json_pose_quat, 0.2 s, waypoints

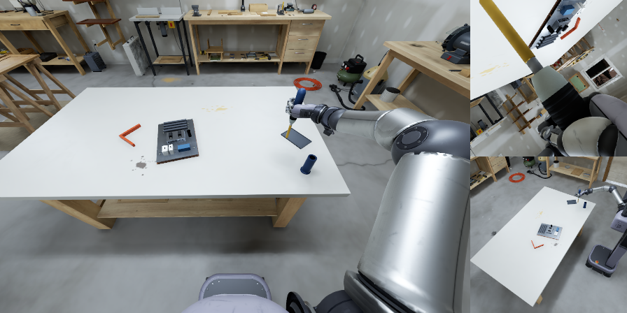R 713 -241 1044, 100 1 -10, -2 98 -19, 0, tips 14 55 98, 18 60 105, 4 33 102, -10 44 100. Base. Head 0 50. Camera 129 -2 1406, 65 0 -76, 0 -100 0
{"arm": {"position": [0.713, -0.241, 1.044], "rotation": [0.669, -0.071, 0.737, -0.061], "gripper": 0.000, "thumb": [0.014, 0.055, 0.098], "index": [0.018, 0.060, 0.105], "middle": [0.004, 0.033, 0.102], "ring": [-0.010, 0.044, 0.100]}, "base": [0.000, 0.000, 0.000], "head": [-0.001, 0.866]}

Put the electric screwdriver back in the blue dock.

{"arm": {"position": [0.710, -0.244, 1.045], "rotation": [0.668, -0.071, 0.739, -0.060], "thumb": [0.015, 0.067, 0.091], "index": [0.018, 0.054, 0.104], "middle": [0.005, 0.028, 0.099], "ring": [-0.010, 0.044, 0.101]}}
